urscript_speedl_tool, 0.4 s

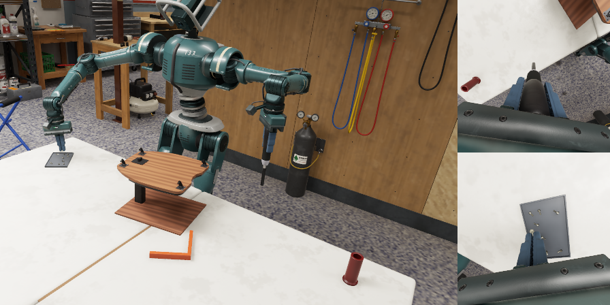R -694 739 1519, 14 99 -6, -97 12 -20, 2. L 177 471 1121, 0 100 -1, -23 1 97, 35. Base. Camera 808, 4 41 91, 100 -10 0

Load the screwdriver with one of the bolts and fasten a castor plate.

speedl(in_tool([0.089, -0.099, -0.021, 0.34, 0.32, -0.36]), a=5) # right
rq_move(255) # right
speedl(in_tool([0.179, 0.126, -0.090, 0.00, 0.00, 0.00]), a=5) # left
rq_move(208) # left
set_base([0.000, 0.000, 0.000])
